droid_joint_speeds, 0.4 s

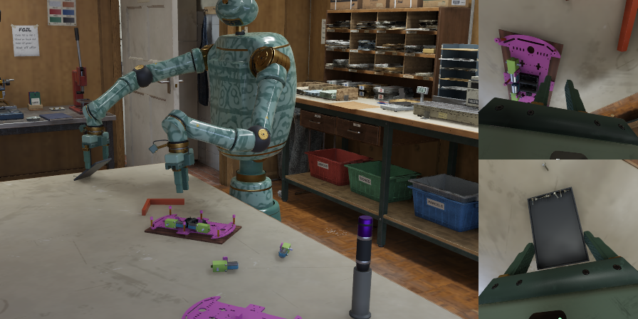R joints 82 23 -108 52 116 -76 -72, 584 -236 75, 0 0 -100, -84 -55 0, 96. L joints 32 28 -11 88 89 -147 16, 472 367 108, -6 6 -100, -79 -62 1, 28. Torso joints 364. Base. Camera 1199 2044 626, -47 -85 -23, -87 49 1

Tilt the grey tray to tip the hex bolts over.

[0.00, 0.00, 0.00, 0.00, 0.00, 0.00, 0.00, 0.22, 0.00, 0.00, 0.00, 0.00, 0.00, 0.00, 0.00, 0.74, 0.000, 0.000, 0.000, 0.000]
